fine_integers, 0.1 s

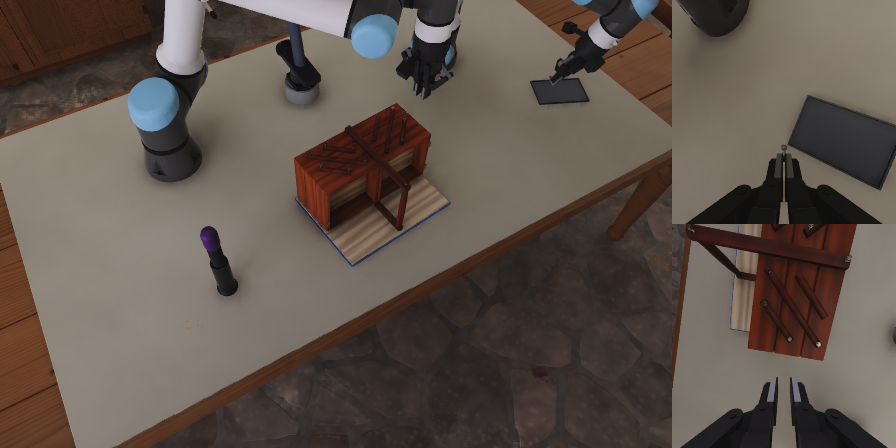R 372 129 260, 0 0 -100, -96 -28 0, 13. L 392 593 105, -27 -24 -93, 3 97 -25, 2. Camera 1093 -509 1119, -48 27 -83, 49 87 0
37225,12862,25951,25063,-18849,-11,1299,39187,59258,10460,-934,-28504,3636,173

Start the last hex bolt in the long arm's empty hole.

39217,14956,26951,28326,-13481,142,1300,39755,54219,12039,1561,-26909,5430,0
